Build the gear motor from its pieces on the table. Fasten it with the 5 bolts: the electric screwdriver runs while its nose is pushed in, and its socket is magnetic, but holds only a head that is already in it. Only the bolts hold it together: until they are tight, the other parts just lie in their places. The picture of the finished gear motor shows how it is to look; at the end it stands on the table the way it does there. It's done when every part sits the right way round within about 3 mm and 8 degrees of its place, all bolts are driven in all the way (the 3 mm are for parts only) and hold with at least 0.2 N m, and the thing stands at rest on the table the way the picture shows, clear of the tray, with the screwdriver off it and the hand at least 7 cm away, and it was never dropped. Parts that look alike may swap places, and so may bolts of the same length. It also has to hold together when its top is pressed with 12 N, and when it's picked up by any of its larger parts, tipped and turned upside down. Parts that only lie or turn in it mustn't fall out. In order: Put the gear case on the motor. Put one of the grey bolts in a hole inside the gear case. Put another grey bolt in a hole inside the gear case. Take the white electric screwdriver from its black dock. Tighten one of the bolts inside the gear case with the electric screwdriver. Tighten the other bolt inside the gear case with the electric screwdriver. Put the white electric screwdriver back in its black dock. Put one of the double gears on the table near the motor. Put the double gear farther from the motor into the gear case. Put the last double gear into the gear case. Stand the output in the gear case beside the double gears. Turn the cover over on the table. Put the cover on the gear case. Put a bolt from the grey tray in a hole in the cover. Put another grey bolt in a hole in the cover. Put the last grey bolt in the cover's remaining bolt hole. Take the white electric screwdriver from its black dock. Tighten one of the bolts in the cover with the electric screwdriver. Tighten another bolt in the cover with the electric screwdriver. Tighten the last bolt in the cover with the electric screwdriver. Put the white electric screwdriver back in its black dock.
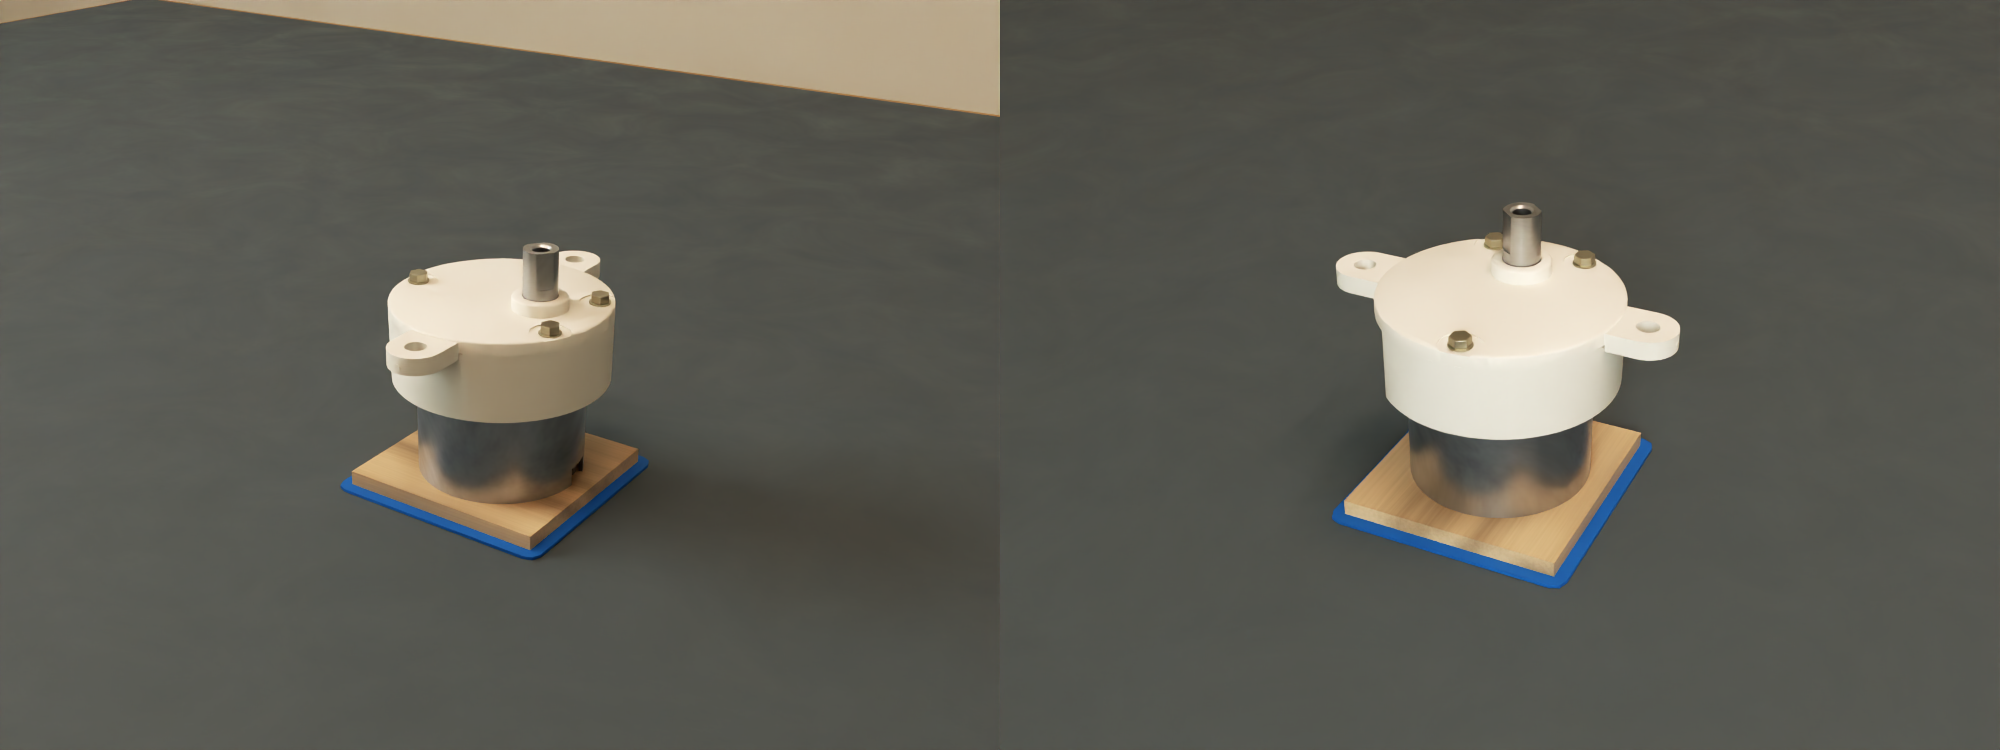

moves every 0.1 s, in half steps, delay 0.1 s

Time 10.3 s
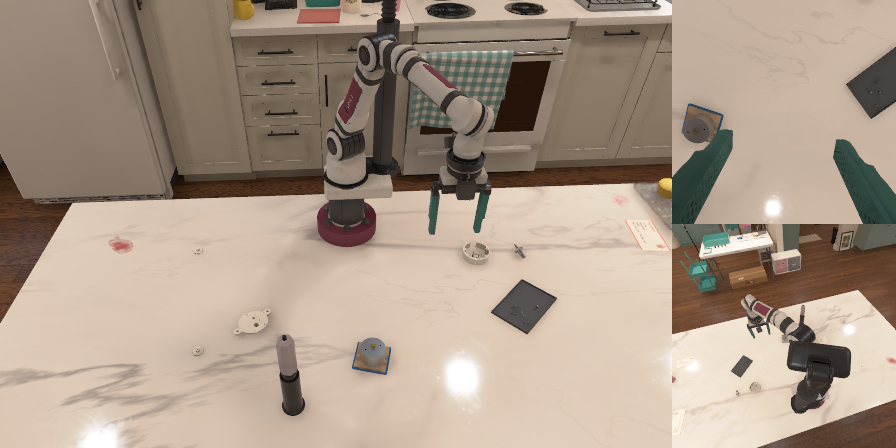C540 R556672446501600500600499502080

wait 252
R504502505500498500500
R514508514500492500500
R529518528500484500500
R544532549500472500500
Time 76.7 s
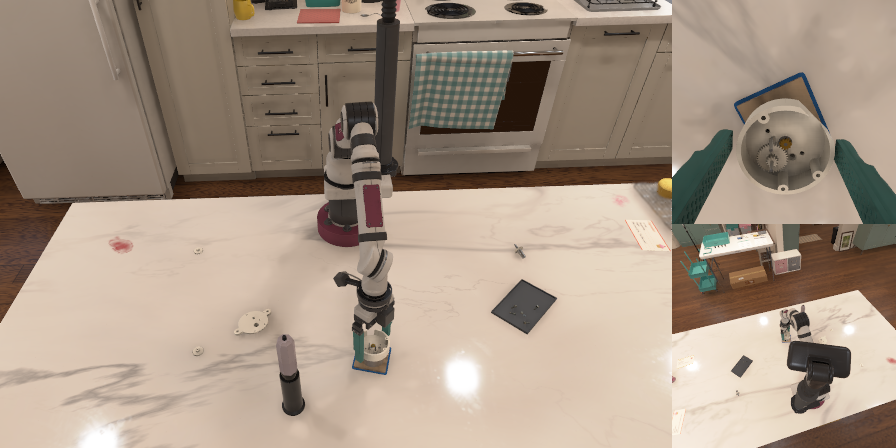C540 R514730420502600500568499573080

R499450498
R500468500
R500486500
hold
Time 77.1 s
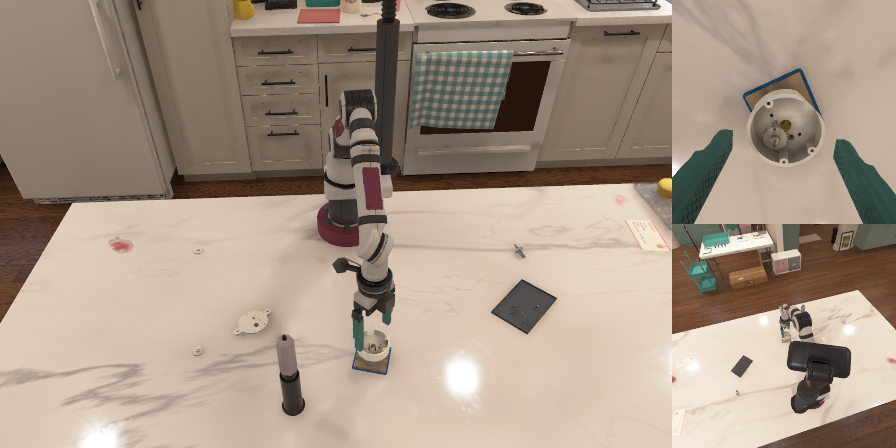C540 R514721420502600500568499573080

hold
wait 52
R503500500500500500496
R514498504
R530496508500500500486
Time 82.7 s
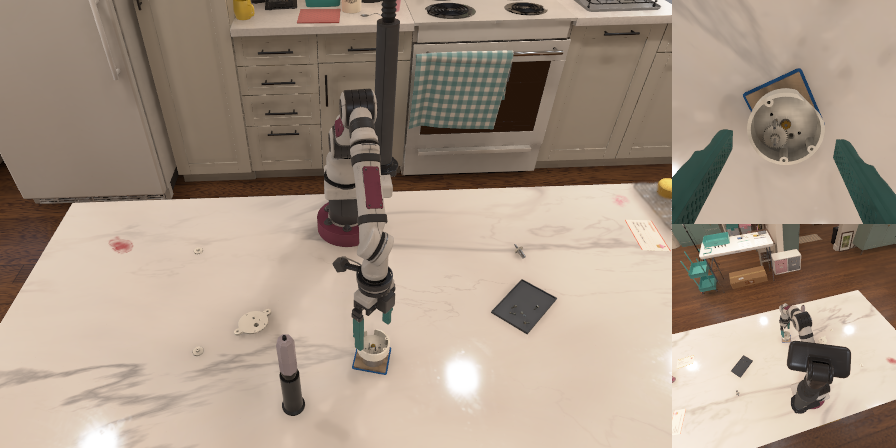C540 R514721420502600500568499573080

R557496515
R579496523500500500489
R595494530
R601494533500502500489
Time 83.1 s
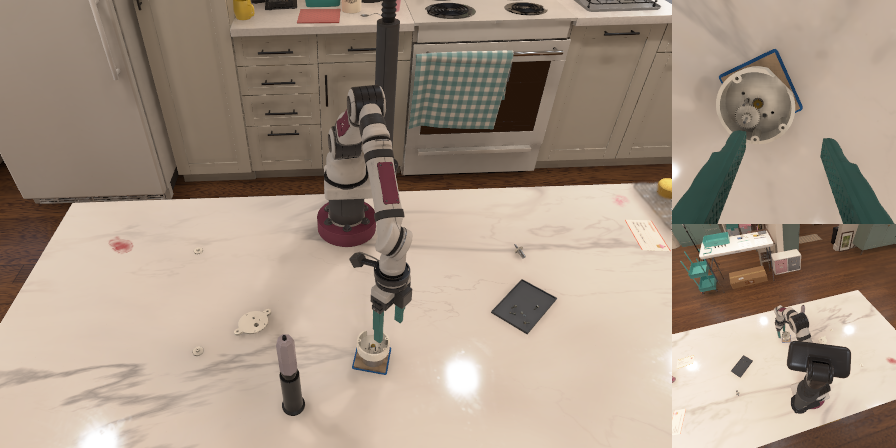C540 R525720423501600500568500573055

R605496532
R605500532502502499489
R605504532
R604508531502502499489
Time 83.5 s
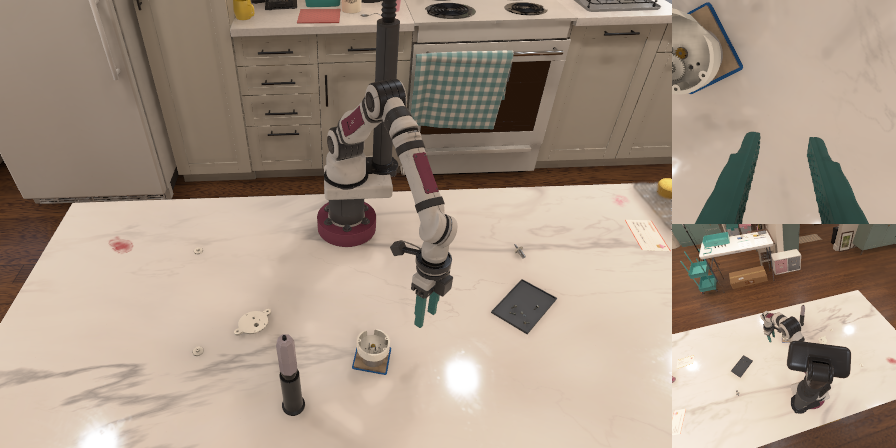C540 R545719429500600499569500572034

R604510531
R602512532500502497492
R599514532500504497500
R598518530
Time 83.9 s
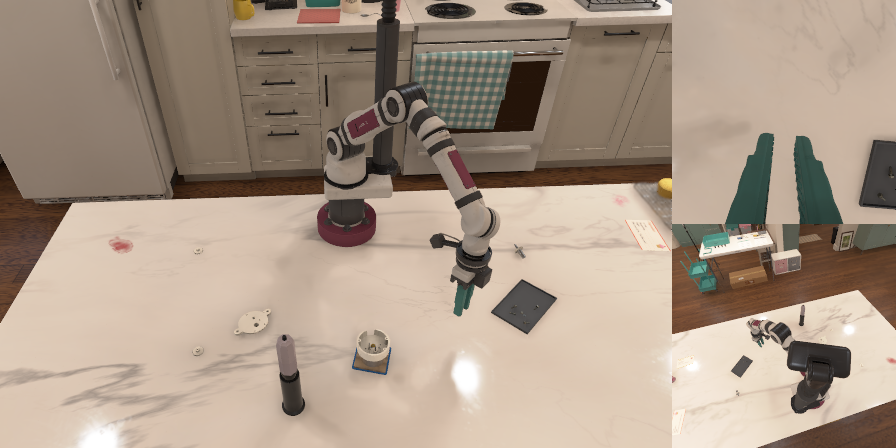C540 R566721436500600500570500571015

R598522530500504497500
R599526532500506497500
R600528529500506497500
R598528527500506497500
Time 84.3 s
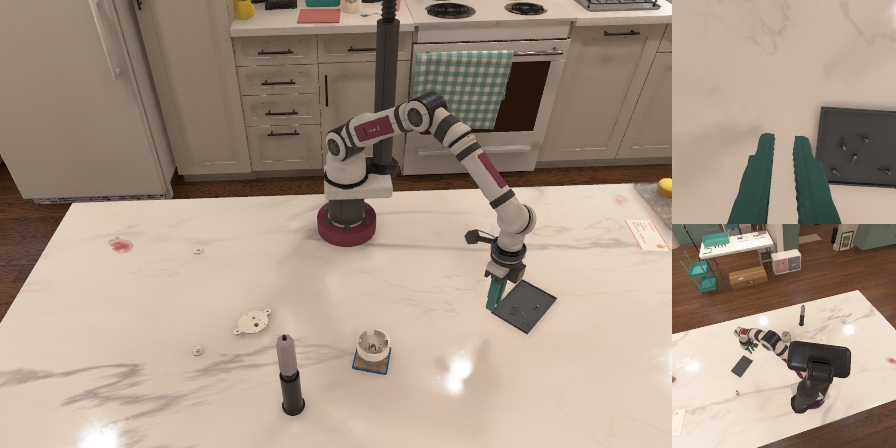C540 R586725442500600500572500569015

R591532525499506498500
R578536521499506498500
R550532513500504497500
R522526505
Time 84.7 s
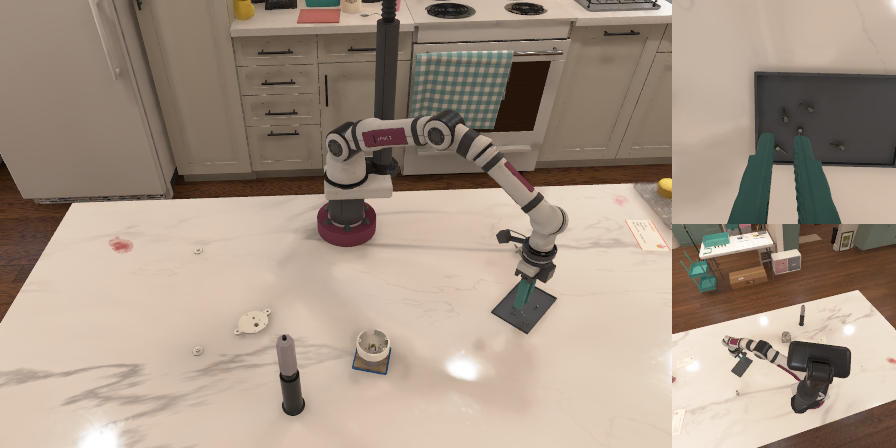C540 R604731447499600500575501566015

hold
R502506499
hold
hold
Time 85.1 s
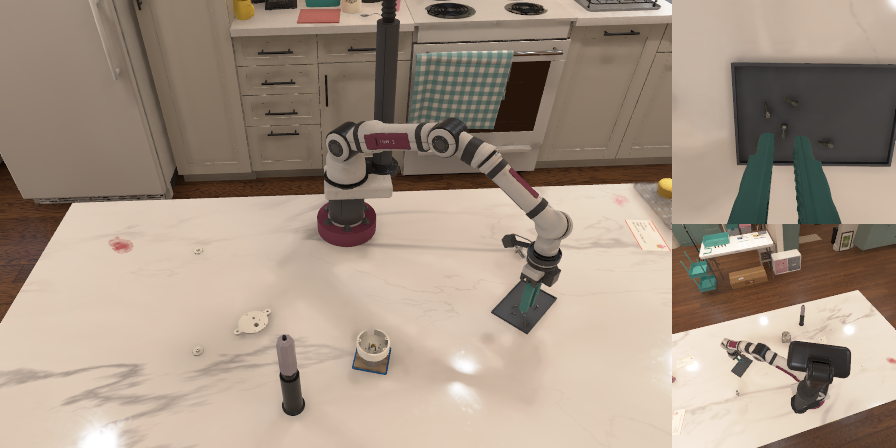C540 R607735448500600500576500565015

hold
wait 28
R500504500500500500496
R499520498
R500536497
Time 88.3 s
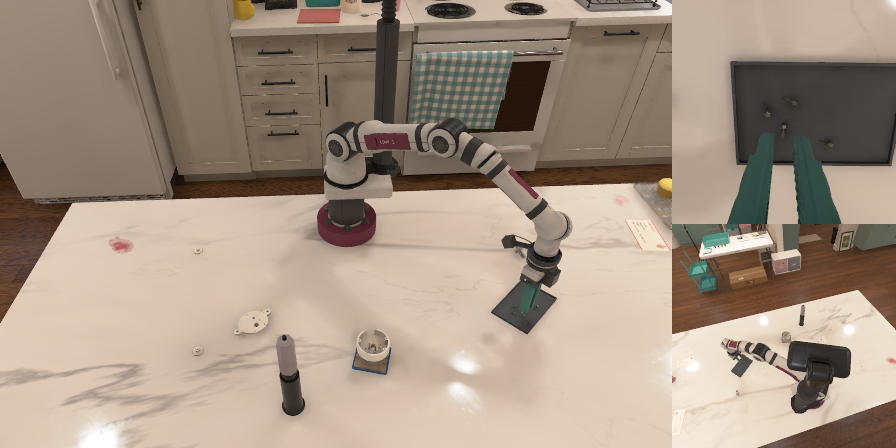C540 R607735448501600500576500565011

R500538497
R500528497
R500514497
hold
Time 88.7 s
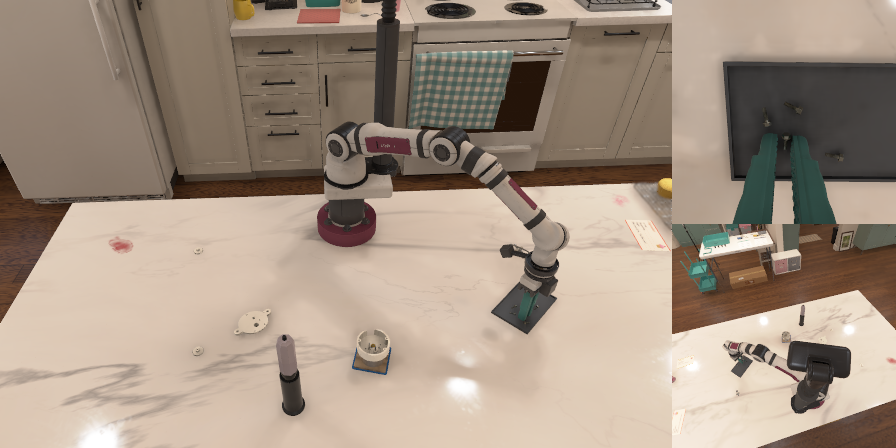C540 R607742447500600500576500565011

R502504499500498500490
hold
hold
hold
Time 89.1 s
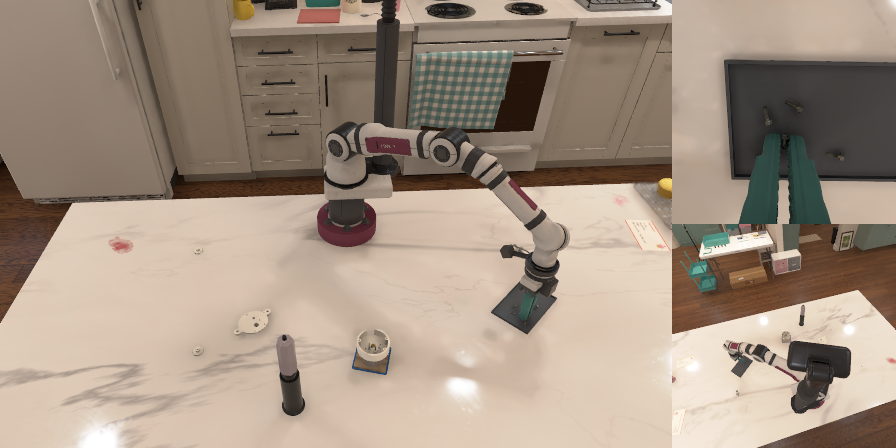C540 R607742447500600500575500566006

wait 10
R500502500
R498496501
R500490503500498500500
R505482509500486500500
R512480514500472500500
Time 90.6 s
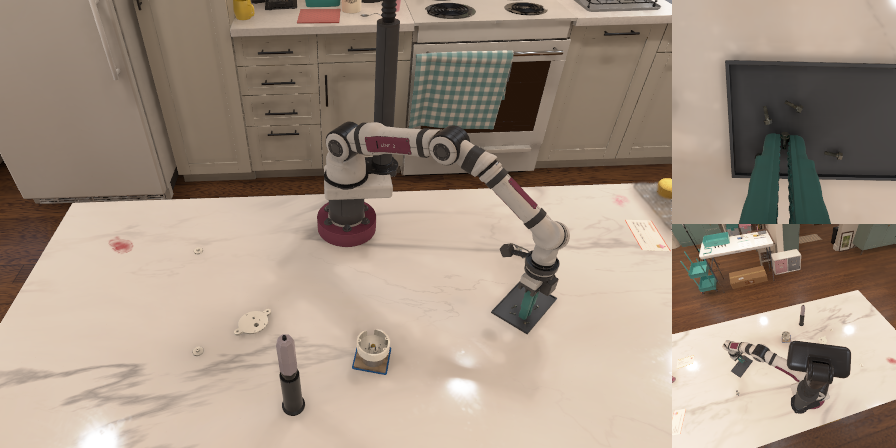C540 R607740448501600500574500567006

R515484518500460500500
R519488523500452500500
R520492527500448500500
R520496527500446500500
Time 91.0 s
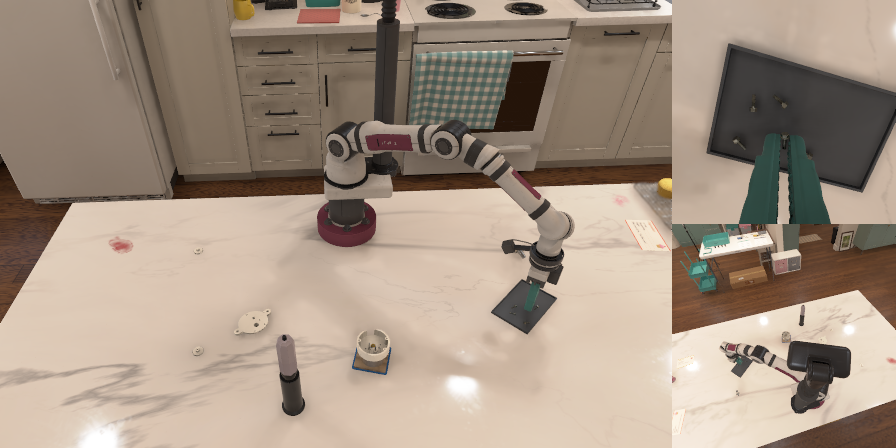C540 R610737452501600500552500586006

R520500527500444500500
R520502527500444500500
R520502527500446500500
R520502527500448500500
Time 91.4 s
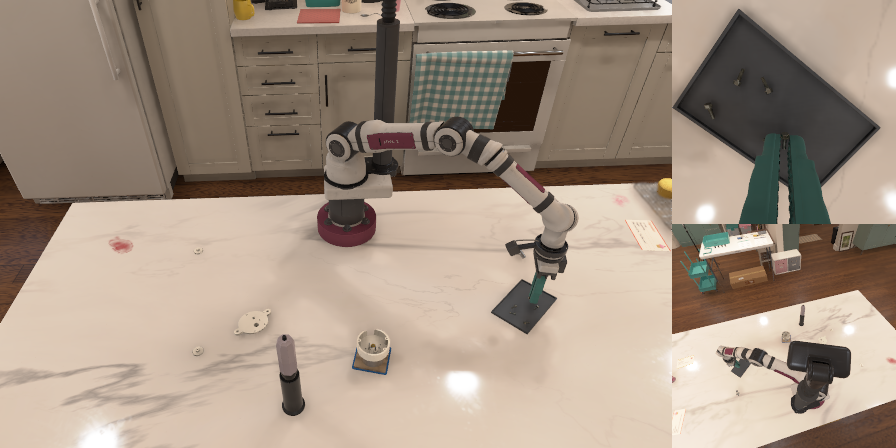C540 R614737457500600500515500599006

R516506523500454500500
R514512517502464499500
R511518509502476499500
R507518505500484500500
